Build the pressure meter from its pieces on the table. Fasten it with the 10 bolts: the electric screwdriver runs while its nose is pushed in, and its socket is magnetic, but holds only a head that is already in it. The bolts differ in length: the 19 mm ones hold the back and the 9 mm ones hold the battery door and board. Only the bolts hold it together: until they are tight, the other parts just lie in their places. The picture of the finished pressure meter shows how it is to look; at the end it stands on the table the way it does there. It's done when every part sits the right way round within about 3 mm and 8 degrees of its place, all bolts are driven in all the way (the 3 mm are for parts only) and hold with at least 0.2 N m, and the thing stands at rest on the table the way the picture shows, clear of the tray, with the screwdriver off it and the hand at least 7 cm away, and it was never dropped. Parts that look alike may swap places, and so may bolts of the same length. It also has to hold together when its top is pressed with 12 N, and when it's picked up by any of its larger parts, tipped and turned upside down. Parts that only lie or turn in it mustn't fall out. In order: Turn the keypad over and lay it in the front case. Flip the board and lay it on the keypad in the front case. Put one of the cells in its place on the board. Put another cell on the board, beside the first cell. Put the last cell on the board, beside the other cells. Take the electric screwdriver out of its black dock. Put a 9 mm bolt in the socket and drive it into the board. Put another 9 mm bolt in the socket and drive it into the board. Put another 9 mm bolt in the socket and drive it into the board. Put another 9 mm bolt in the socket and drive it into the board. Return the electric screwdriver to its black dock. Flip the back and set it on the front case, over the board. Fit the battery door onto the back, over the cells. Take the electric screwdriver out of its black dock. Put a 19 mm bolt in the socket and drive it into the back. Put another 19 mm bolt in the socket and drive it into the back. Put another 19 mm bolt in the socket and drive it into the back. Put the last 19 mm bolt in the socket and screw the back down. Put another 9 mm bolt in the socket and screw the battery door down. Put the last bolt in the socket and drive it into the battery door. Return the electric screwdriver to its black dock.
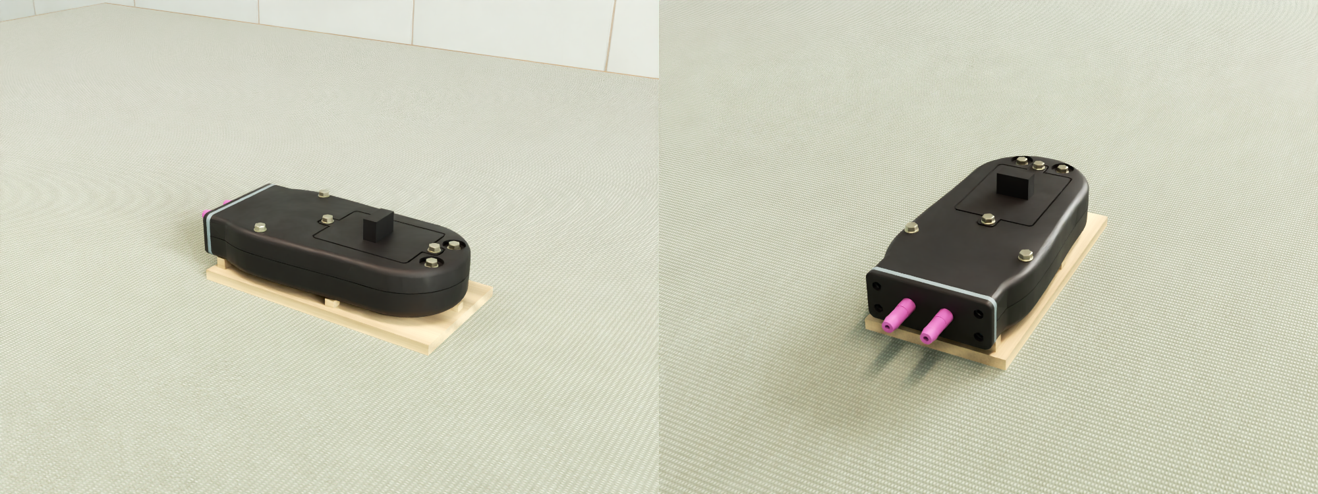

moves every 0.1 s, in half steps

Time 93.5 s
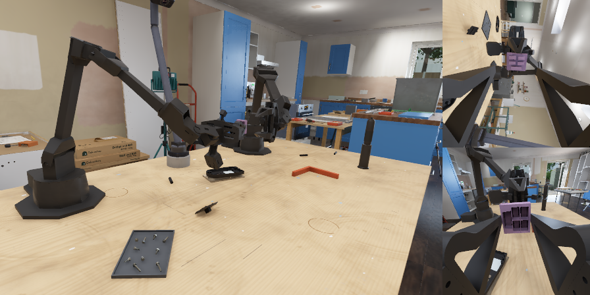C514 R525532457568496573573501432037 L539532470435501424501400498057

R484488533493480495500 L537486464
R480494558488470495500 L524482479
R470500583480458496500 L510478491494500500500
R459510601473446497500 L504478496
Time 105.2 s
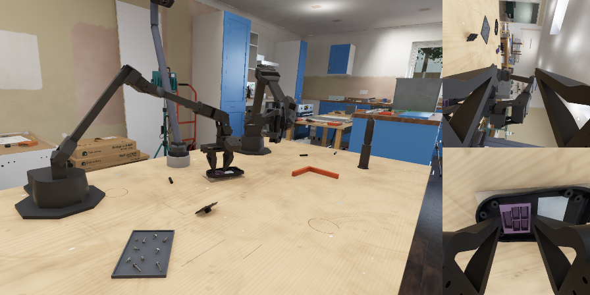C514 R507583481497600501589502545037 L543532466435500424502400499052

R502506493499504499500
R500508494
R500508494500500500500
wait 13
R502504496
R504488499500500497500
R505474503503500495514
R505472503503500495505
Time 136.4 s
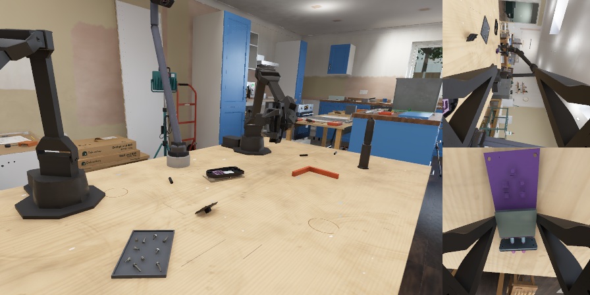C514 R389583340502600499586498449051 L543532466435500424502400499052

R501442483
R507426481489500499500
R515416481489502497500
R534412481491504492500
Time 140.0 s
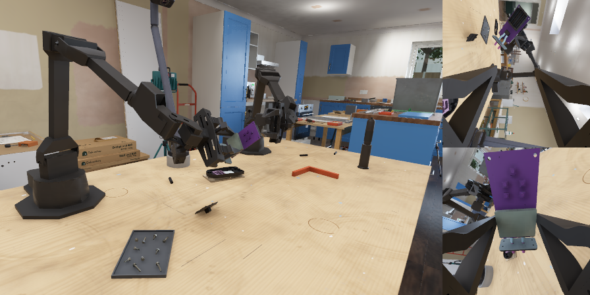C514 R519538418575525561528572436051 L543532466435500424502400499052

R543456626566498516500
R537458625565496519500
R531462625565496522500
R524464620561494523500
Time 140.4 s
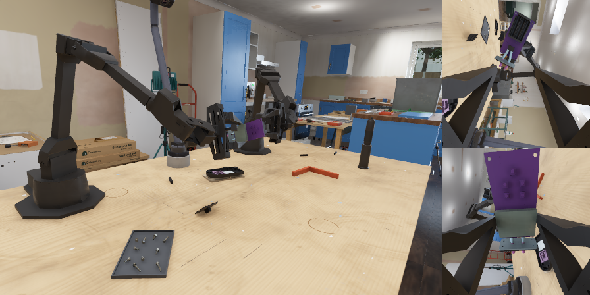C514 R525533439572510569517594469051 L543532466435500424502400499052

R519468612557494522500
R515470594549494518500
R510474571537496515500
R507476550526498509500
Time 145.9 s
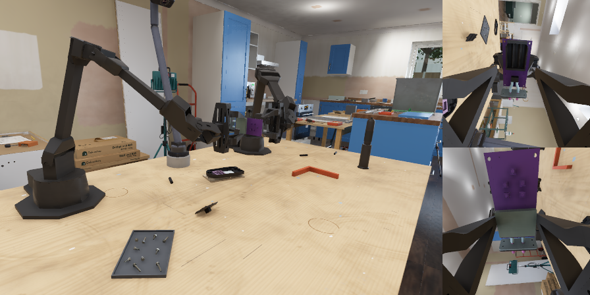C514 R527531458568498573501600502051 L542532465435499424502400499052

L474486467
L468486461494498500500
L468486461
L470484463494498503500
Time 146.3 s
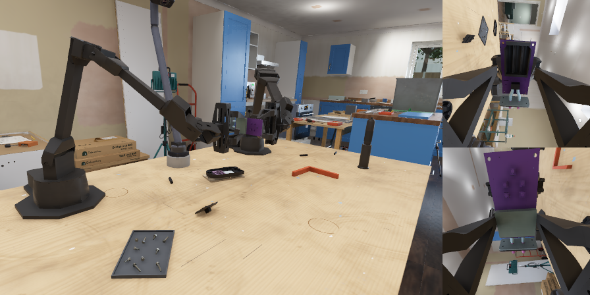C514 R527531458568498573501600502051 L538532460436499423502400500052

L475482469
L479482473
L484482479
L491484484
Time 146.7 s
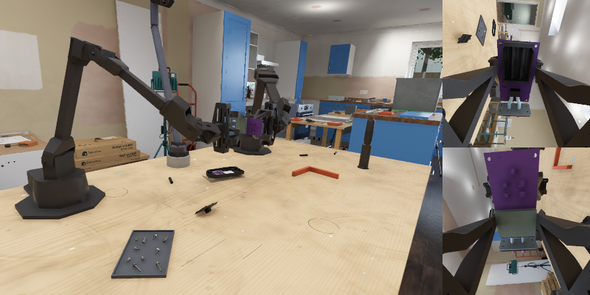C514 R527531458568498573501600502051 L535532457436498423503400500052

L495484488
L498482491
L497478497494500500500
L497472500494500500460
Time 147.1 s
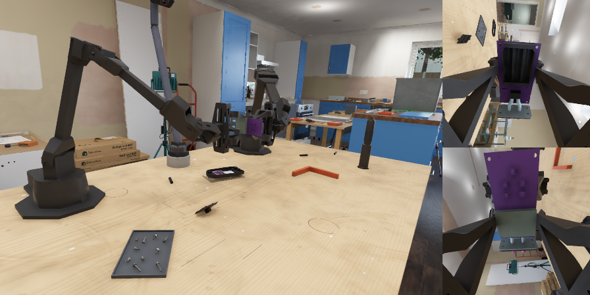C514 R527531458568498573501600502051 L534532456436498423503400500052

L499470501494500500460
L497470503494500500460
L497470503494500500460
hold
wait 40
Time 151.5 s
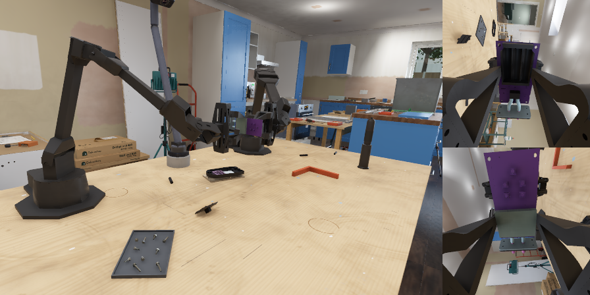C514 R527531458568498573501600502051 L534532456437498423503400500038

R499470499502500493514
R499470499502500493511
hold
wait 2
R489466491500500492500
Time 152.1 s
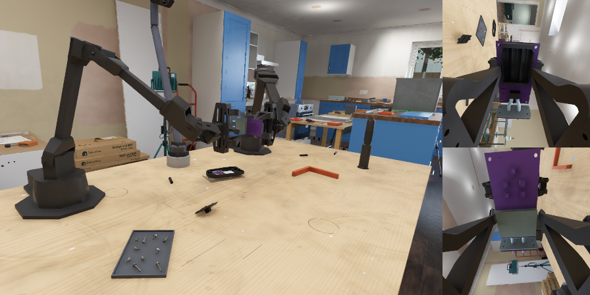C514 R527531458568498573501600502062 L534532456436498423502400500038

R477462477
R461462462499500490500
R448460450
R443462449 L501466507492500500500
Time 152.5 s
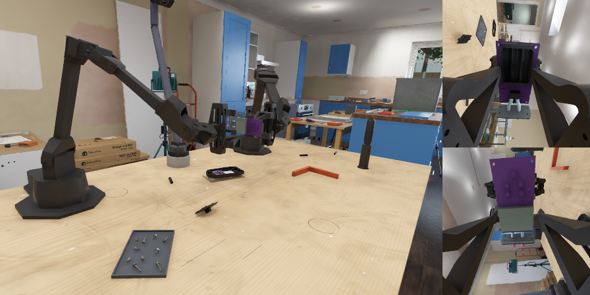C514 R523531454568498573501600502062 L534532456436498423502400500038

R446466452 L506458516
R455468465499500493500 L511456525490500498500
R469470477 L515454529
L507452529489504497500
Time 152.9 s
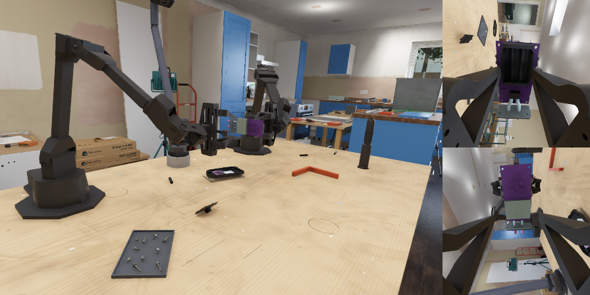C514 R517531448568498573502600501062 L535532458436499423502400500038

L486454526489508494500
R489464502500498492500 L460458528489518488500
R488458505496498490460 L433458530487526479500
R485450516488494484500 L410462540485538471500
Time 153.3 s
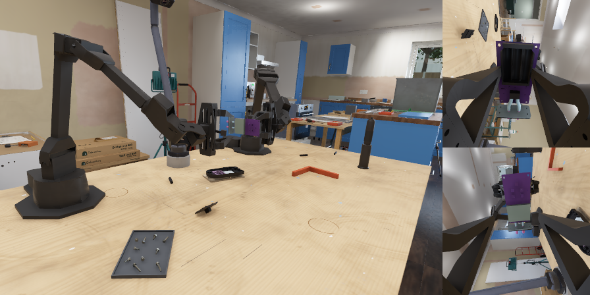C514 R516530447568498573502600501056 L532533461431502427497400500038

R480444529476488473500 L394466549482548462500
R472446547463482461500 L389472559481554458500
R464452562449474449500 L390482569481556455500
R455464573441468440500 L398488572481556452500
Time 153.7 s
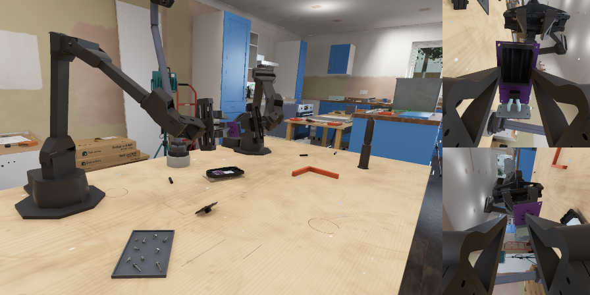C514 R513528453562502579515598485022 L516537469417517447477403507038

R448474576436464434500 L408492574481554452500
R442482573437462430500 L419494572480554451500
R441486569439458429500 L431498570480552451500
R440488565442456426500 L444500566479552449500
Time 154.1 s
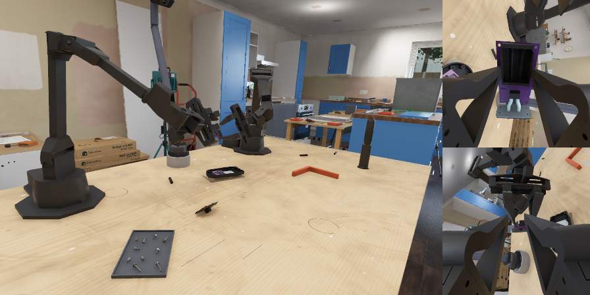C514 R506530463549512586545581463022 L505543478412535469458411518038

R439488560443454425500 L454504565477552448500
R437490556448452423500 L465516563480554445500
R439492552449450422500 L474536561482556441500
R439494546452448422500 L486548553482556435500
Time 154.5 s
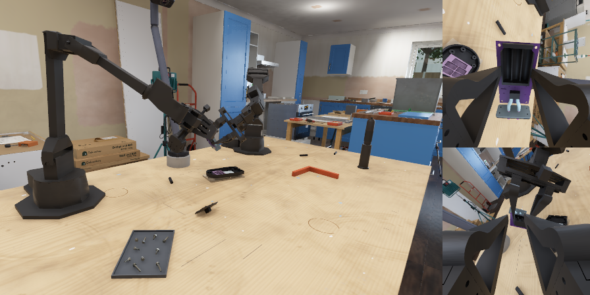C514 R497534472533525591579546459022 L498551489420559491442427537038

R439494543455446422500 L497554545481558431500
R440494538458444423500 L509552535479558428500
R441494534459442421500 L518546524477558426500
R443494529462440421500 L528532510474556426500
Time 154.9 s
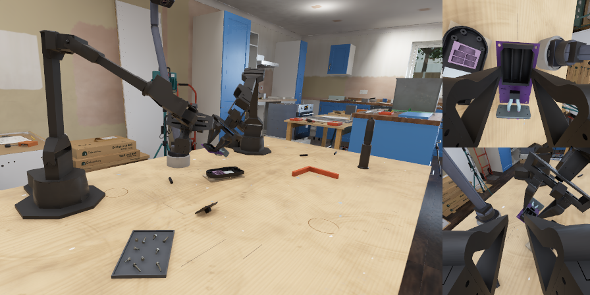C514 R488539478518539590598504479022 L498561497446584506435455561038

R446494527463438420500 L531520496473552428500
R448496523465436422500 L529512485472544436500
R452496519468434422500 L523508477475536448500
R455500513470432425500 L517512480479526462500
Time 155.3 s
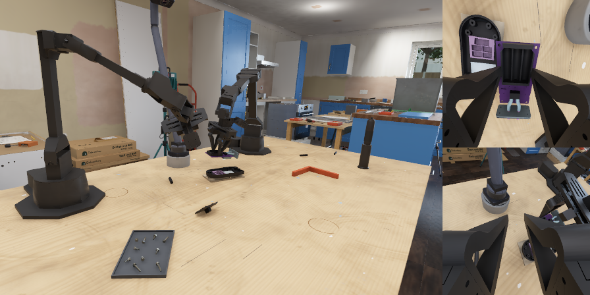C514 R479543481506552585593465515022 L504566498483598504444487582038

R458502510472430426500 L512522489486518475500
R460510506473428430500 L507524493492510485500
R463522504474426435500 L503522497
R466528501475424439500 L500516500
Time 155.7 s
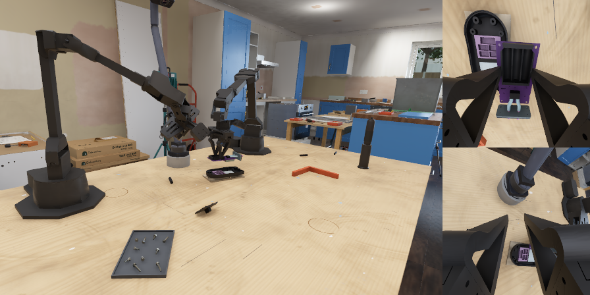C514 R472549482495567574557441557022 L506571496498600499451500587038

R469528501478422442500
R472528498478420445500
R475530496479418446500
R476528492480418448500
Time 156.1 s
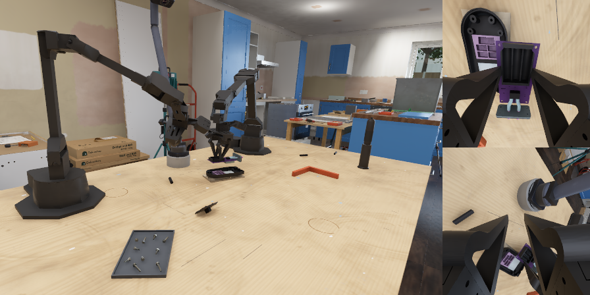C514 R466555482487579561509440580022 L506572496498600499451500587038

R481526490482416449500
R485522489481414452500
R487522488481412452500
R491518487481410455500
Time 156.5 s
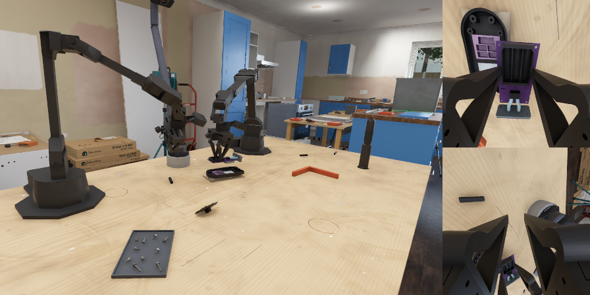C514 R463560480484587547463451579022 L506572496498600499451500587038

R494516487483410457500
R496514487482410459500
R499512487482408462500
R503510489482406465500
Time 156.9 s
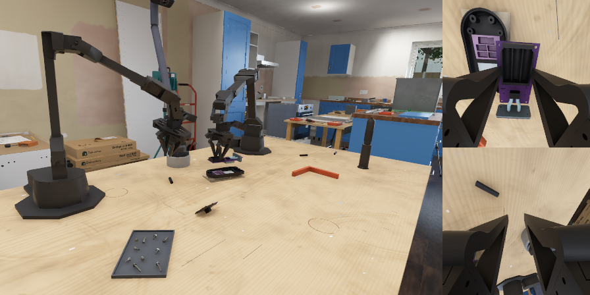C514 R460564476486595528417473548022 L506572496498600499451500587038

R506508489482406468500
R508510488482408471500
R506514486482410473500
R506522489483420478500
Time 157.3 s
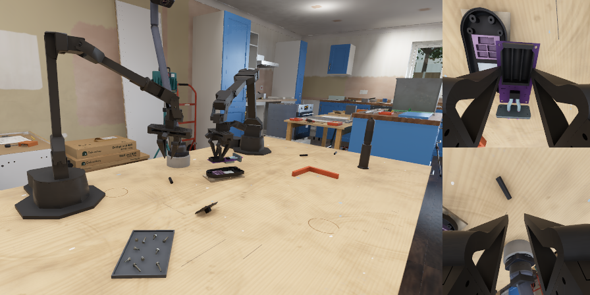C514 R460567474491599512401490502022 L506572496498600499451500587038

R508534491484434482500
R503546492488452487500
R502554493492470491500
R500548497496484496500
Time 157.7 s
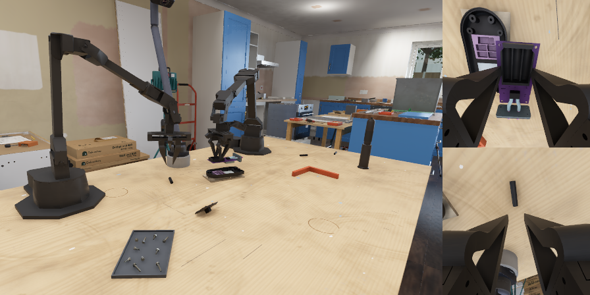C514 R461573472497600503404497472022 L506572496498600499451500587038

R500538497
R501520501500496497500
R504502502502498496500
R505492503
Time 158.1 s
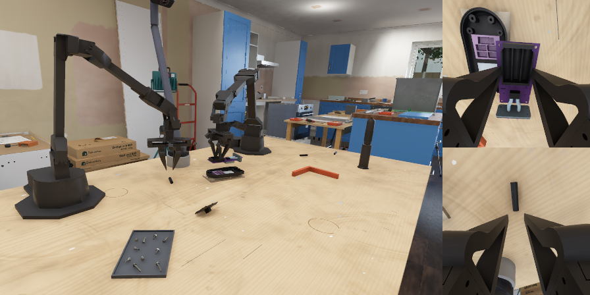C514 R462577472498600502405498470022 L506572496498600499451500587038

hold
hold
R503490503503500497500
hold
hold
hold
hold
hold
hold
hold
hold
hold
hold
hold
hold
L499494499
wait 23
L499490493
L501488483497500503500
R504490504 L503486470497500505500
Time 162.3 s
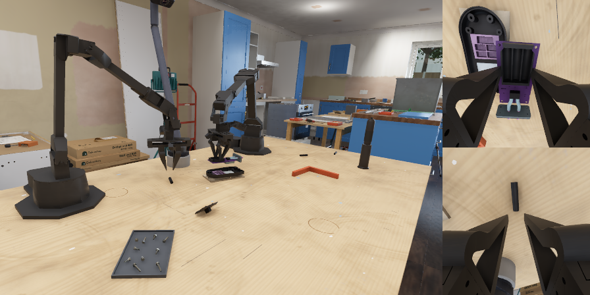C514 R462577472498600502405498470022 L506572496498600500451499587038

L504486456497500508500
L509486447498498510500
L512488441499498511500
L514490444499498511500
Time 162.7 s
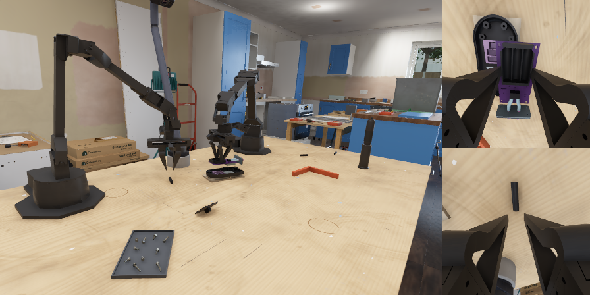C514 R462577472498600502405498470022 L507572490495600500452497587038

L514494450498498510500
L511496458497498508500
L506500468
L503504479
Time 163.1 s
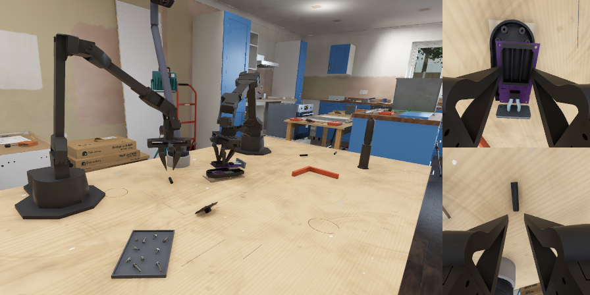C514 R462577472498600502405498470022 L509574485491600501451494587038

L502508490497500503500
L500506494
L500506497499500501500
L501506499
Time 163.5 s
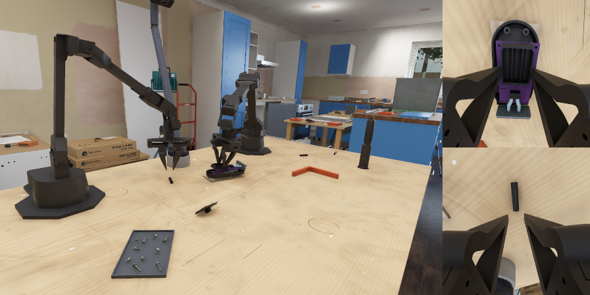C514 R462577472498600502405498470022 L509576484490600501451495587038

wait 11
L502494496499500501500
L500486494496500501500
L500478492494500503500
L500472492491500502500
L499464490490500504500
L499458487
L498456486487500504500
hold
L497456484
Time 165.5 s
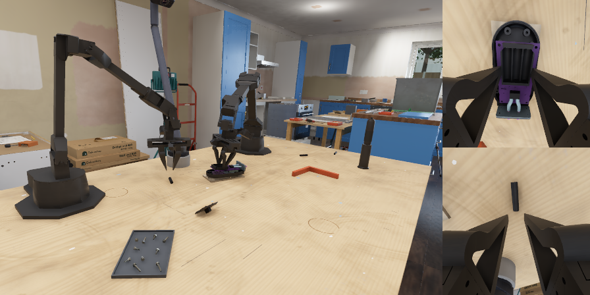C514 R462577472498600502405498470022 L509576483490599500451495587038

L498456486487500504500
L498456486
L497456484
L499462487
L499470490490500504500
L499478493493500504500
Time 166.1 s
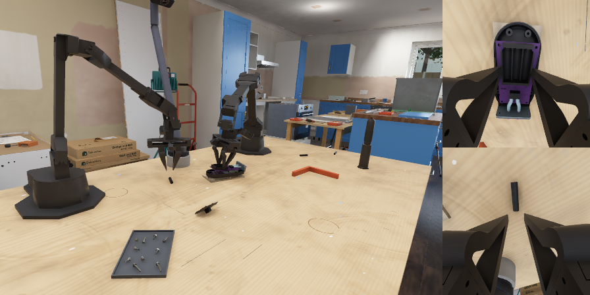C514 R462577472498600502405498470022 L509576483490599499451496587038

L500486497496500501500
L499492499
L499498499499500501500
L497500500
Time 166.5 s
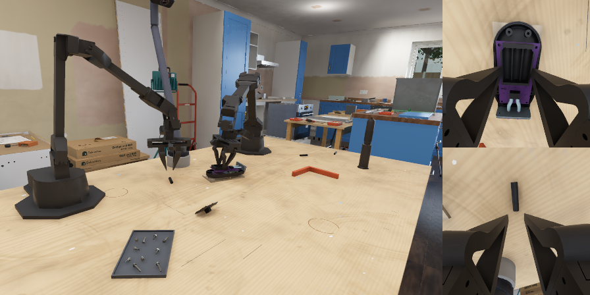C514 R462577472498600502405498470022 L509576483490599499451496587038

L496500501
L494500503
hold
L494498503
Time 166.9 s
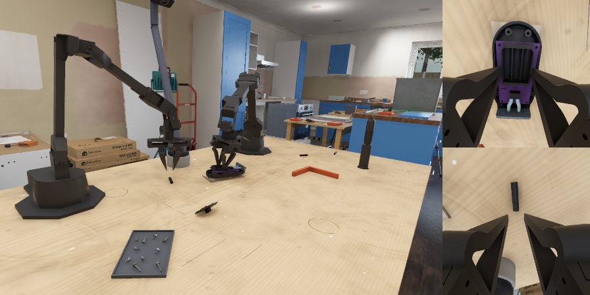C514 R462577472498600502405498470022 L509577483489599499451496587038

L493498504
L493500504
L493500501
L493498495499500499500
